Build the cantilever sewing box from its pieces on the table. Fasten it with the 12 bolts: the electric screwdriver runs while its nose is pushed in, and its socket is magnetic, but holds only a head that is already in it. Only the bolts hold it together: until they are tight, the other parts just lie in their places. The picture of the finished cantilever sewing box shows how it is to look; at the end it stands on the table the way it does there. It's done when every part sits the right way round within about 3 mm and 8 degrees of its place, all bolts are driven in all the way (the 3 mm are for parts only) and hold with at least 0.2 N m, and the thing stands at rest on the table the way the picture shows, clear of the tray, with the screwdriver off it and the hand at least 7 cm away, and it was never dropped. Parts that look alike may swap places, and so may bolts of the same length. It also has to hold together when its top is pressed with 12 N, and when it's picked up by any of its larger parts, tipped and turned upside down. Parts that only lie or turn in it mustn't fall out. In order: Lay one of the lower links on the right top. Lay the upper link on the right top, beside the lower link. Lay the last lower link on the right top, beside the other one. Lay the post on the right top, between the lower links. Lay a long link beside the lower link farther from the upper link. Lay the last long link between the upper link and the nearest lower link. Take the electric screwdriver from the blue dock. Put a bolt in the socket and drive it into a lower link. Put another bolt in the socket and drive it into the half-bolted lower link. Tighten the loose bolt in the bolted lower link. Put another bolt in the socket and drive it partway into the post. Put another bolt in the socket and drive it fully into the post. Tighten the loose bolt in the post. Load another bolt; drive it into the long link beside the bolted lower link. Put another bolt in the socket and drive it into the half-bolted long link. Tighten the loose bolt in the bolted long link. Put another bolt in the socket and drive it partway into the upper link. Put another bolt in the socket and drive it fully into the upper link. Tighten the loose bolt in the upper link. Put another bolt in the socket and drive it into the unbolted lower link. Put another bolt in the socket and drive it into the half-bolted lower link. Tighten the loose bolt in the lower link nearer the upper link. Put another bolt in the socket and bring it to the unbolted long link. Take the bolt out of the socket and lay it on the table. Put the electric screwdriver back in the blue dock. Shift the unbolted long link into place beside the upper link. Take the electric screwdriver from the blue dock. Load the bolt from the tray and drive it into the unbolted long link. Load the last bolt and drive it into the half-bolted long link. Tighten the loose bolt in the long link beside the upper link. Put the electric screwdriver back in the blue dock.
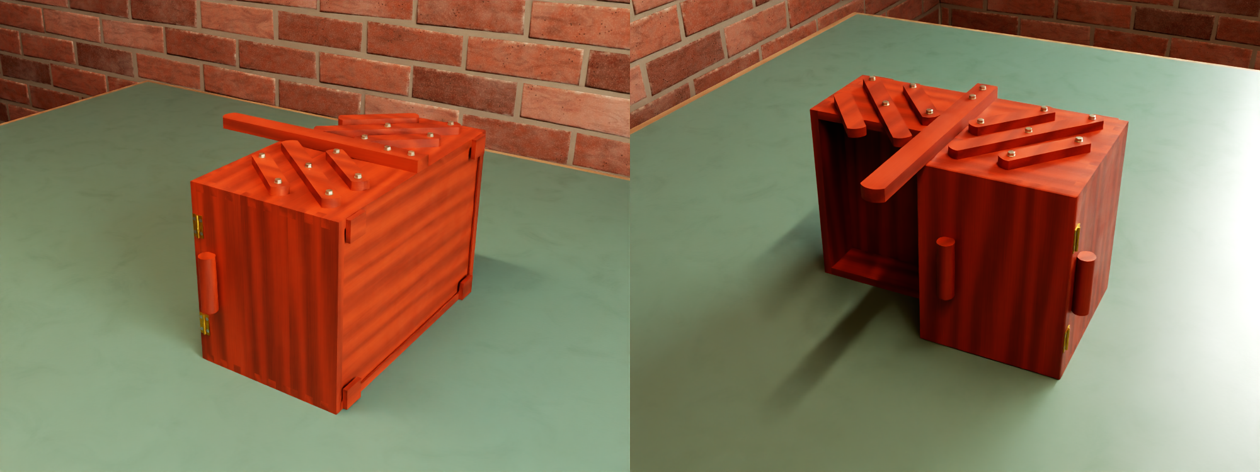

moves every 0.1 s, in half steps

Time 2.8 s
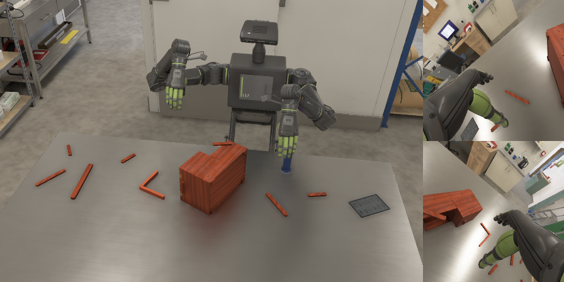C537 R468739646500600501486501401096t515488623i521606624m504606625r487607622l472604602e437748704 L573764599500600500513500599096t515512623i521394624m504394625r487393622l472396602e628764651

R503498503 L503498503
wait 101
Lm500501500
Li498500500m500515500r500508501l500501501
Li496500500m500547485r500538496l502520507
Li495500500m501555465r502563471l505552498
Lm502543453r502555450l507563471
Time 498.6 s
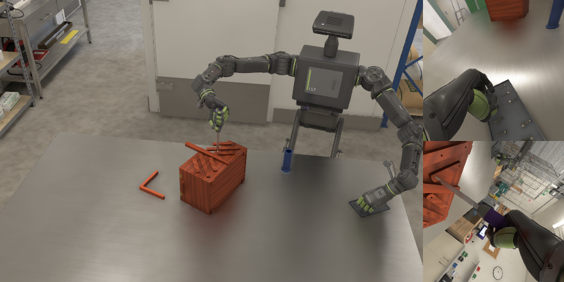C537 R505741597481527406597520486000t535562604i520535571m506534570r491531565l479538554e517732713 L666828579490596527594500533000t518465606i519442608m507457574r490460566l478461560e724775640

R501500502
R503500503
R503500503m500509488
R503500503
R503496503
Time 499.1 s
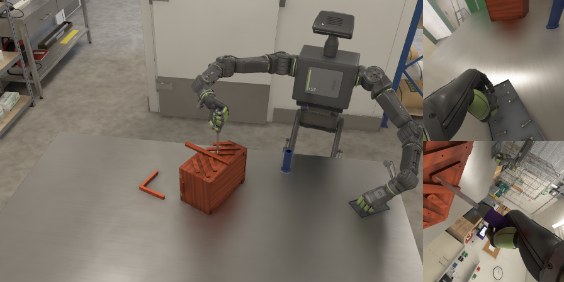C537 R505741597481527406597519486000t535562604i520535571m506534570r491531565l479538555e517732713 L666828579490596527594500533000t518465606i519442608m507457574r490460566l478461560e724775640

Ri501510487m499509488l501500500
hold
hold
hold
hold
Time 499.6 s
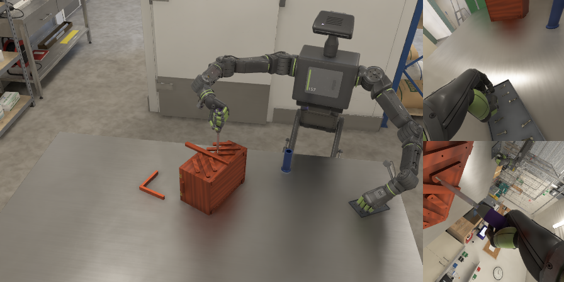C537 R505742597481527406597520486000t535562603i519535571m505534570r491531565l479538555e517732713 L666828579490596527594500533000t518465606i519442608m507457574r490460566l478461560e724775640

hold
hold
Rr498512487l501500499
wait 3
Rm500509488
hold
Rr499512486
Rl501500500
hold
hold
Rr499512486
hold
Rm501509488
Ri502509486
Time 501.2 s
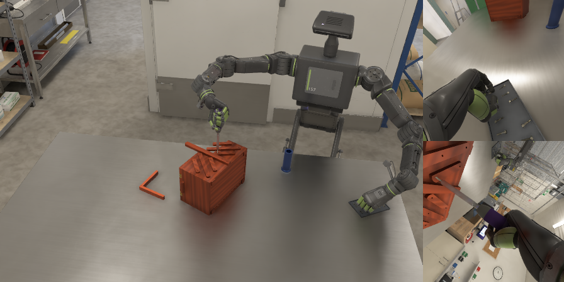C537 R505741597481527406597520486000t535562603i519535571m506534570r491531566l479538554e517732713 L666828579490596527594500533000t518465606i519442608m507457574r490460566l478461560e724775640

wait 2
Rr499512486
hold
Rm500509488
R501492504
Rm499509488
R501492504
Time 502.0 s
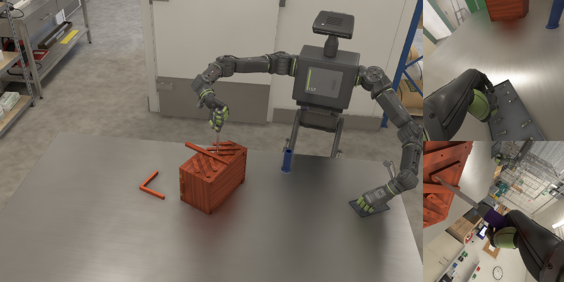C537 R505741597481527406597520486000t536562603i520535571m506534570r491531566l479538554e517732713 L666828579490596527594500533000t518465606i519442608m507457574r490460566l478461560e724775640

hold
R501498502
Rl501500501
R503500503
R503500503
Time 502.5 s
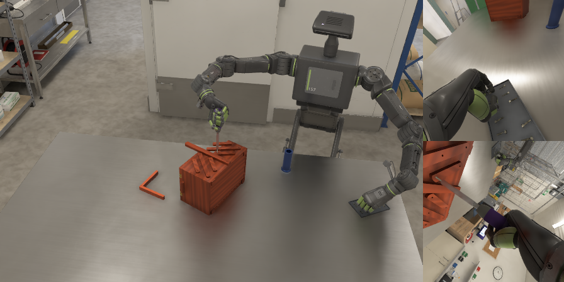C537 R505741597481527406597520486000t536562603i520535571m505534570r491531566l479538555e517732713 L666828579490596527594500533000t518465606i519442608m507457574r490460566l478461560e724775640

R503500503
R503500503l501500500
R503500503
R503496503
Ri501510487
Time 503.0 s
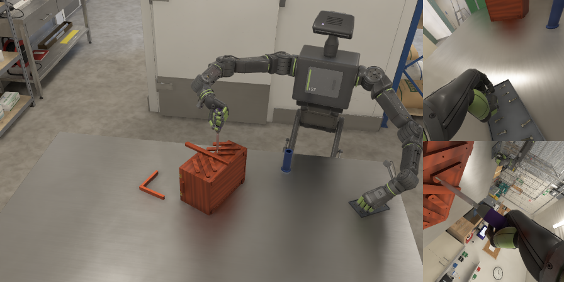C537 R505742598481527406597520486000t536562603i520535571m505534570r491531566l479538555e517732713 L666828579490596527594500533000t518465606i519442608m507457574r490460566l478461560e724775640

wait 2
Rl501501499
hold
Rm500509488
hold
Rl501500500
hold
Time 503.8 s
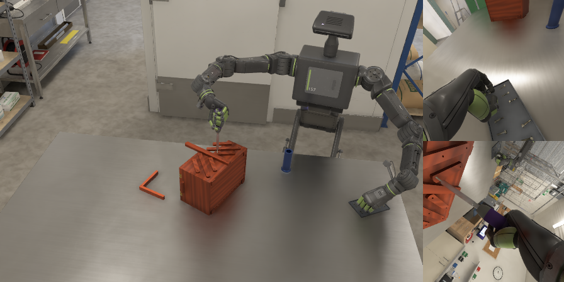C537 R505741598481527406597520486000t535562603i519535571m505534570r491531566l479538554e517732714 L666828579490596527594500533000t518465606i519442608m507457574r490460566l478461560e724775640

hold
hold
hold
hold
hold
Ri501509486
hold
hold
Rl501499500
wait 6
Rl501501500
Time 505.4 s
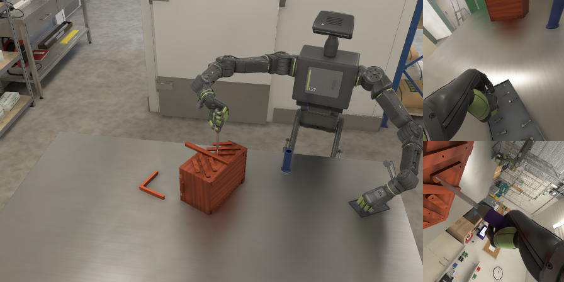C537 R505741598481527406597520486000t535562603i519535571m505534570r491531566l479537555e517732714 L666828579490596527594500533000t518465606i519442608m507457574r490460566l478461560e724775640

R503494503
R504490505
R505488509
R507488515m501509488
R507490515501500502500
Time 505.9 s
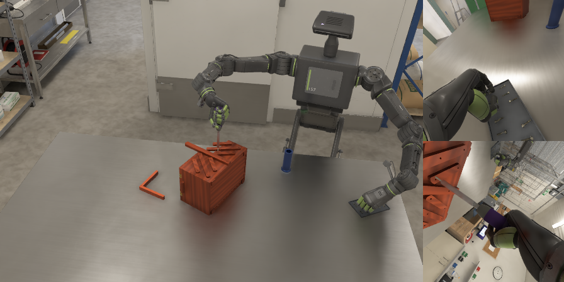C537 R506740599481527406597520486000t535562603i519535571m506534570r491531566l479538555e517732715 L666828579490596527594500533000t518465606i519442608m507457574r490460566l478461560e724775640

R506490513
Ri502509487
Rm500509488
hold
hold
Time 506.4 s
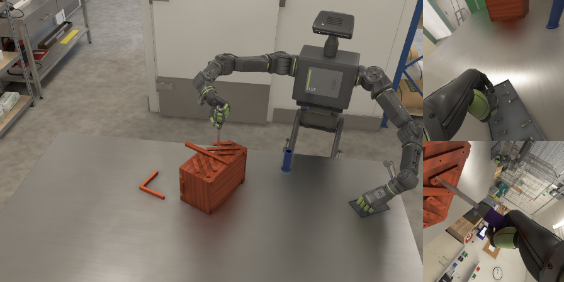C537 R506739600481527406597520486000t536562603i520535571m506534570r491531566l479538555e516731717 L666828579490596527594500533000t518465606i519442608m507457574r490460566l478461560e724775640

hold
hold
Rm499509488
Rl501500500
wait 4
Rr499512485
Ri501509486
hold
hold
hold
Rr499512486
Rm500509488
hold
hold
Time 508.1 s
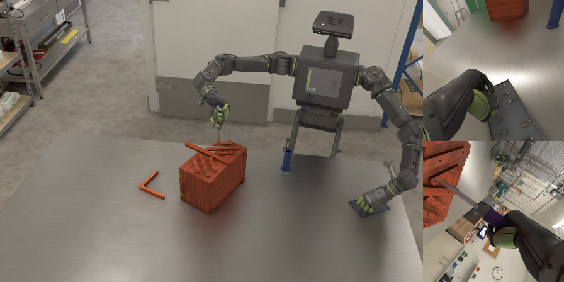C537 R506739600481527406597520486000t536562603i520535571m505534570r491531565l479538555e516731717 L666828579490596527594500533000t518465606i519442608m507457574r490460566l478461560e724775640

hold
hold
hold
hold
Ri501510487
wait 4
R502498499
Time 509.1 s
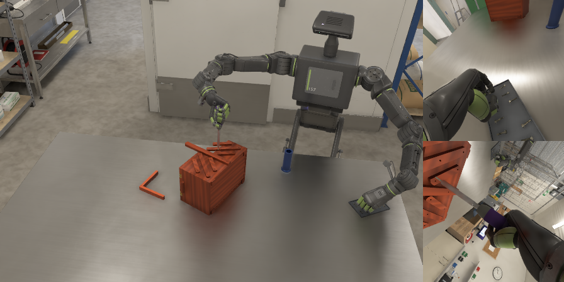C537 R506739600481527406597520486000t535562603i519535571m505534570r491531565l479538555e516731717 L666828579490596527594500533000t518465606i519442608m507457574r490460566l478461560e724775640

R501500494
R501502492
R499502493
R501502494
R500500497
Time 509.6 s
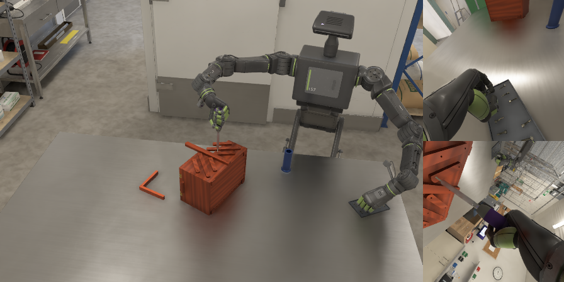C537 R505740598481527406597520486000t535562603i519535571m505534570r491531565l479538555e517732714 L666828579490596527594500533000t518465606i519442608m507457574r490460566l478461560e724775640

hold
R501498502
R503500503
R503500503
R501500504r499512487
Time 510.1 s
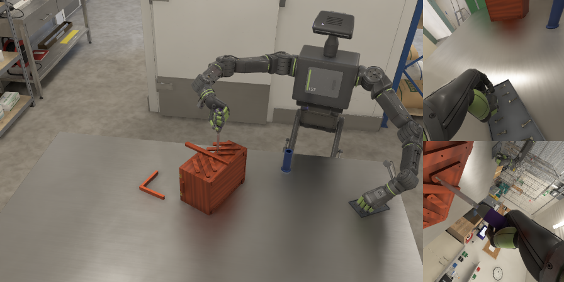C537 R505741597481527406597520486000t535562603i519535571m505534570r491531565l479538555e517732714 L666828579490596527594500533000t518465606i519442608m507457574r490460566l478461560e724775640

R501500502m501509488
R501500502
R503502503
R503496503i502509487l501499499
Rm500509488
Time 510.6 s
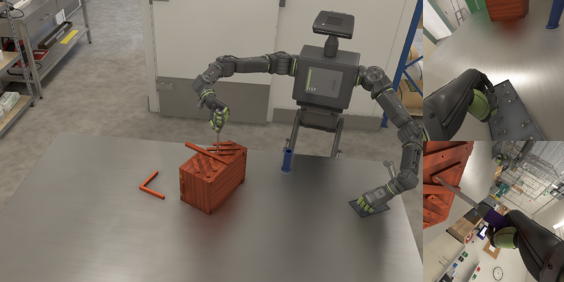C537 R505742597481527406597520486000t535562603i520535571m506534570r491531566l479538554e517732713 L666828579490596527594500533000t518465606i519442608m507457574r490460566l478461560e724775640

hold
hold
hold
Rl501501500
hold
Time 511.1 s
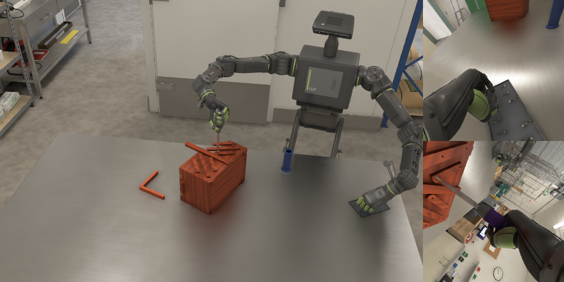C537 R505742597481527406597520486000t536562603i520535571m506534570r491531566l479537554e517732713 L666828579490596527594500533000t518465606i519442608m507457574r490460566l478461560e724775640

Rm499509488
Rr498512486
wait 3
Rr499512486
hold
hold
Ri501509486
hold
hold
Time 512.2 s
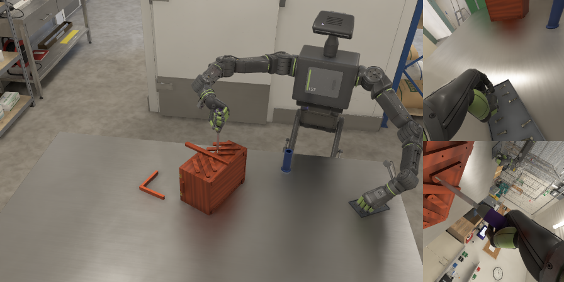C537 R505742597481527406597520486000t536562603i520535571m505534570r491531566l479538554e517732714 L666828579490596527594500533000t518465606i519442608m507457574r490460566l478461560e724775640

Rm500509488
Rl501500501
hold
Rr499512486
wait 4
Rl501501500
R503494503
R503492503
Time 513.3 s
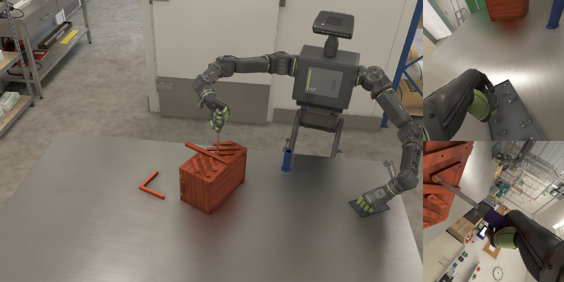C537 R505741597481527406597520486000t536562603i520535571m505534570r491531566l479538555e517732714 L666828579490596527594500533000t518465606i519442608m507457574r490460566l478461560e724775640

hold
hold
R501498502l501500499
hold
R503500503
hold
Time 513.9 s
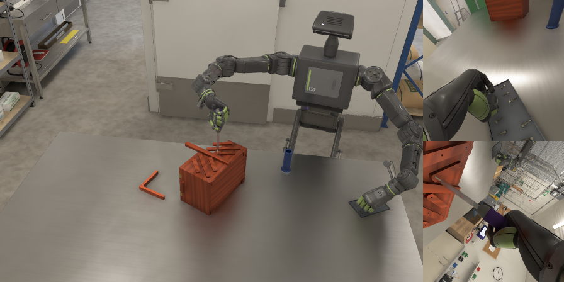C537 R505741597481527406597520486000t536562603i520535571m505534570r491531566l479538554e517732713 L666828579490596527594500533000t518465606i519442608m507457574r490460566l478461560e724775640

R501500504m501509488l501500500
hold
R503502503
R503496503
Rm500509488
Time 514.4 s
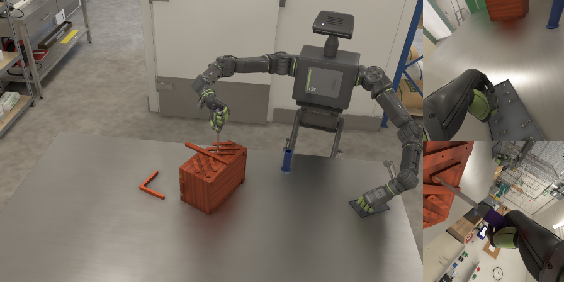C537 R505742598481527406597520486000t536562603i520535571m506534570r491531566l479538554e517732714 L666828579490596527594500533000t518465606i519442608m507457574r490460566l478461560e724775640

R501496502
hold
hold
hold
hold
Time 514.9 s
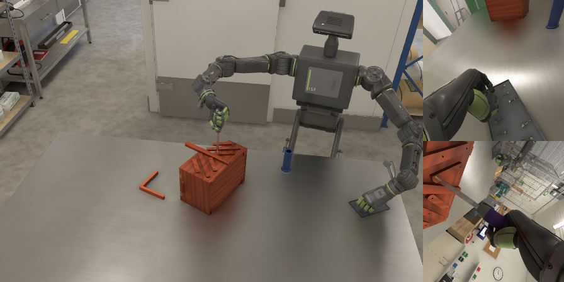C537 R505742597481527406597520486000t536562603i520535571m506534570r491531566l479538554e517732714 L666828579490596527594500533000t518465606i519442608m507457574r490460566l478461560e724775640

Rm499509488
Ri501510487l501500501
Rr500512486
hold
hold
hold
Rm500509488r499512486
Rl501500500
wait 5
Ri502509486
Rr498512486l501500499
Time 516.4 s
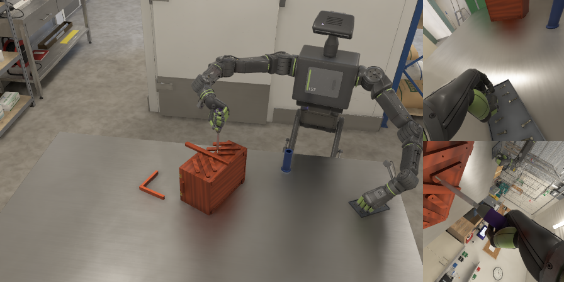C537 R505742597481527406597520486000t535562603i519535571m505534570r491531566l479538555e517732714 L666828579490596527594500533000t518465606i519442608m507457574r490460566l478461560e724775640

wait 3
Rl501500500
hold
R503494503
hold
R503492503
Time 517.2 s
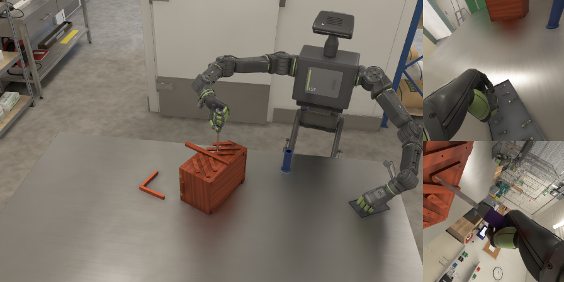C537 R505741597481527406597520486000t536562603i520535571m505534570r491531566l479538554e517732714 L666828579490596527594500533000t518465606i519442608m507457574r490460566l478461560e724775640

hold
R501496502
Rr499512486
hold
R503500503
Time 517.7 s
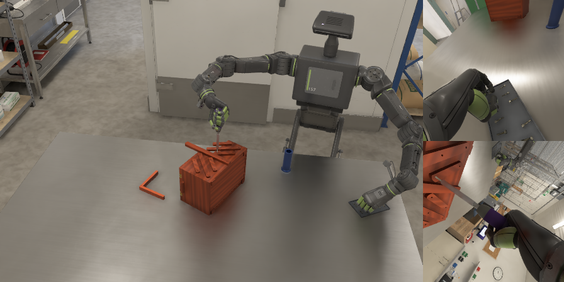C537 R505741597481527406597520486000t536562603i520535571m505534570r491531566l479538554e517732713 L666828579490596527594500533000t518465606i519442608m507457574r490460566l478461560e724775640

hold
R503500503
R501500502
R501502502
R503496503
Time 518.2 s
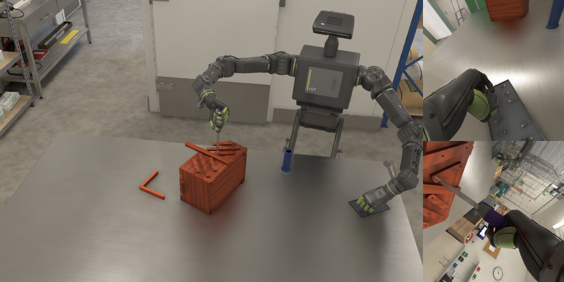C537 R505742597481527406597520486000t536562603i520535571m505534570r491531566l479538554e517732713 L666828579490596527594500533000t518465606i519442608m507457574r490460566l478461560e724775640

Rl501500501
Rm501509488
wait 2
Ri501509487m500509488
Rl501501500
hold
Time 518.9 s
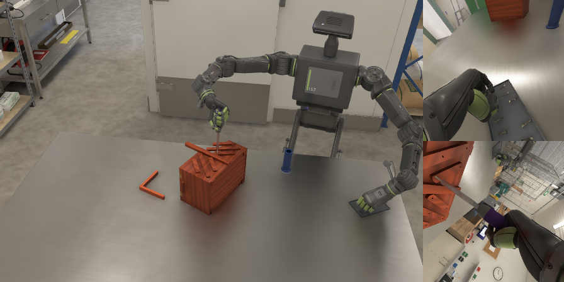C537 R505742597481527406597520486000t535562603i520535571m506534570r491531566l479538555e517732713 L666828579490596527594500533000t518465606i519442608m507457574r490460566l478461560e724775640

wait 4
Rm499509488
Rl501500499
hold
Rr500512485
hold
Rl501500500
Rm500509488
Rr499512486
hold
hold
hold
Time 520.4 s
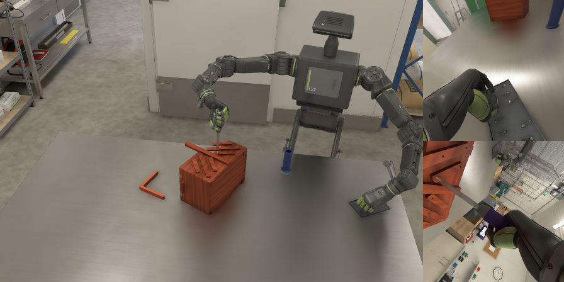C537 R505742597481527406597520486000t535562603i520535571m505534570r491531565l479538554e517732713 L666828579490596527594500533000t518465606i519442608m507457574r490460566l478461560e724775640

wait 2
R501496502
R501494502r498512486
hold
R503492503l501500501
hold
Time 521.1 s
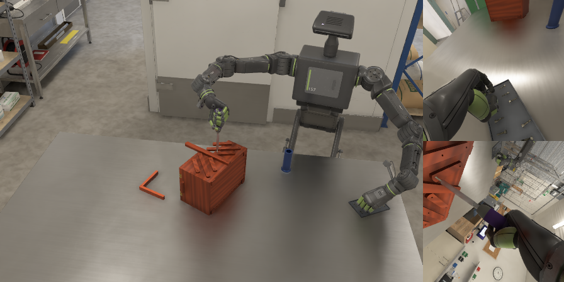C537 R505741597481527406597520486000t535562603i520535571m505534570r491531565l479538554e517732713 L666828579490596527594500533000t518465606i519442608m507457574r490460566l478461560e724775640

R503496503
R503500503
hold
R503500503
Rl501500500
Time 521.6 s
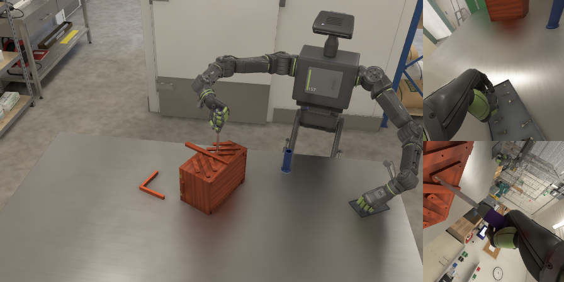C537 R505741597481527406597520486000t535562603i520535571m505534570r491531565l479538555e517732713 L666828579490596527594500533000t518465606i519442608m507457574r490460566l478461560e724775640

R501500502
R501500502
R503496503r499512487
hold
hold
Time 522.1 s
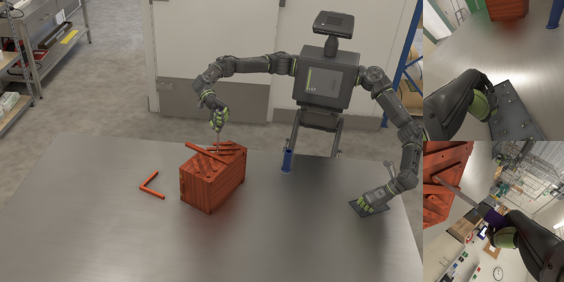C537 R505742597481527406597520486000t535562603i519535571m505534570r491531566l479538555e517732713 L666828579490596527594500533000t518465606i519442608m507457574r490460566l478461560e724775640

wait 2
Rm501509488
Rl501500499
hold
Rm500509488r500512486
hold
Rl501500500
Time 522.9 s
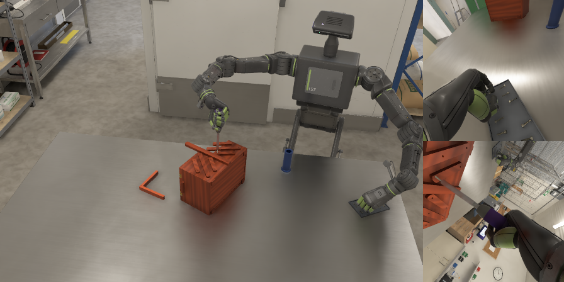C537 R505742597481527406597520486000t535562603i520535571m506534570r492531566l479538554e517732713 L666828579490596527594500533000t518465606i519442608m507457574r490460566l478461560e724775640

Rr499512486
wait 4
Rm499509488
hold
hold
Rr498512486
Rl501501500
hold
hold
Rm500509488
hold
Rr499512486
R501494502
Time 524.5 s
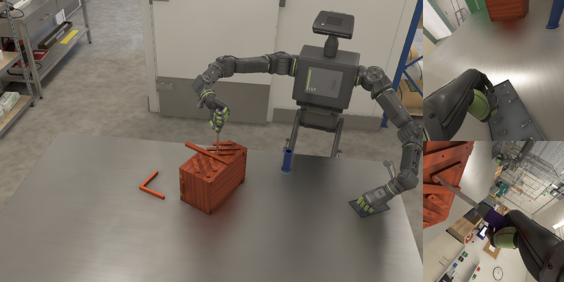C537 R505742597481527406597520486000t535562603i519535571m505534570r491531566l479538554e517732713 L666828579490596527594500533000t518465606i519442608m507457574r490460566l478461560e724775640

R501492502l501500500
hold
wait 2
R503498503
R503500503
R503500503
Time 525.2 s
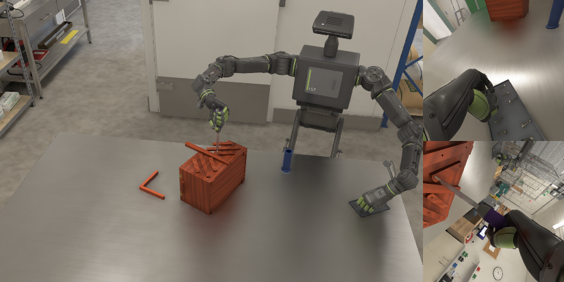C537 R505741597481527406597520486000t535562603i519535571m505534570r491531566l479538554e517732713 L666828579490596527594500533000t518465606i519442608m507457574r490460566l478461560e724775640

hold
R503500503i502509486l501499500
R503502503
R503496503m501509488
R501496502
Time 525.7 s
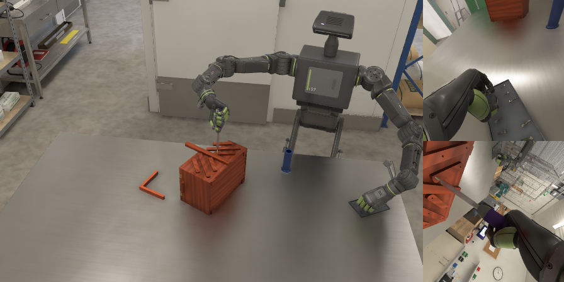C537 R505742597481527406597520486000t536562603i520535571m505534570r491531566l479537555e517732713 L666828579490596527594500533000t518465606i519442608m507457574r490460566l478461560e724775640

hold
Rm500509488r499512486
hold
Rl501501500
hold
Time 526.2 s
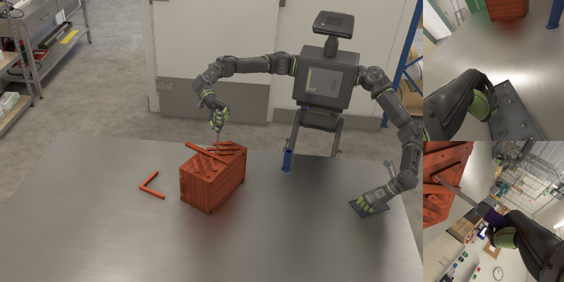C537 R505742597481527406597520486000t536562603i520535571m506534570r491531566l479537555e517732713 L666828579490596527594500533000t518465606i519442608m507457574r490460566l478461560e724775640

hold
hold
hold
Rm499509488
hold
hold
hold
hold
Ri501509487
hold
Rm500509488
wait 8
R503494503l501500500
R503492503
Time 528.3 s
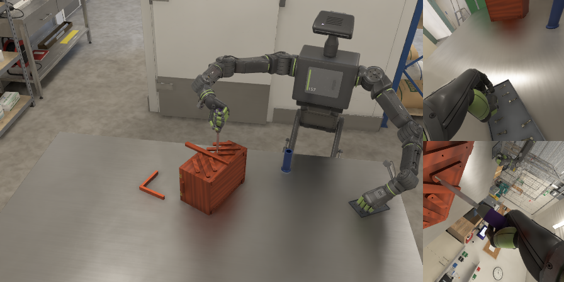C537 R505742597481527406597520486000t536562603i520535571m505534570r491531566l479538555e517732713 L666828579490596527594500533000t518465606i519442608m507457574r490460566l478461560e724775640

hold
R503494503
hold
R503498503
R500500503
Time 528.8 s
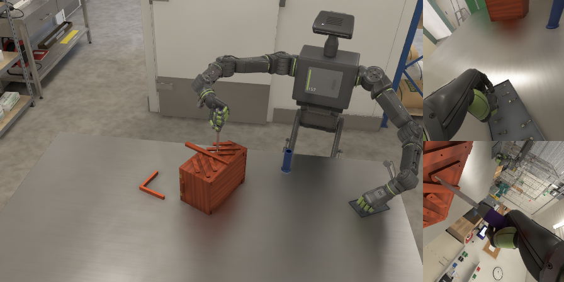C537 R505741597481527406597520486000t536562603i520535571m505534570r491531566l479538555e517732713 L666828579490596527594500533000t518465606i519442608m507457574r490460566l478461560e724775640

R500500503
R503498503
R503500503
R503500503
R503496503
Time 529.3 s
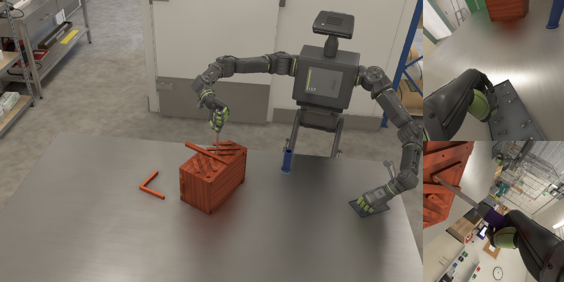C537 R505742597481527406597520486000t535562603i520535571m505534570r491531566l479538555e517733713 L666828579490596527594500533000t518465606i519442608m507457574r490460566l478461560e724775640

hold
Rm501509488
hold
hold
hold
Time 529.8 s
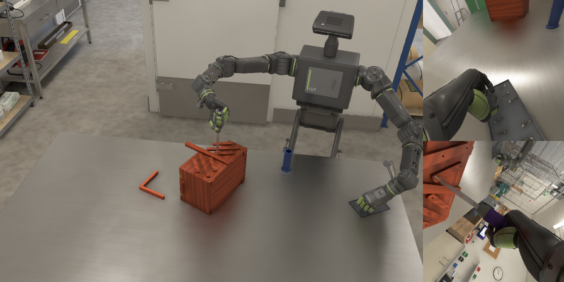C537 R505742597481527406597520486000t535562603i520535571m506534570r491531566l479538555e517732713 L666828579490596527594500533000t518465606i519442608m507457574r490460566l478461560e724775640

Rm500509488
hold
hold
hold
hold
Rm499509488
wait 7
Rm500509488
hold
hold
hold
hold
hold
hold
R503494503
R503492503
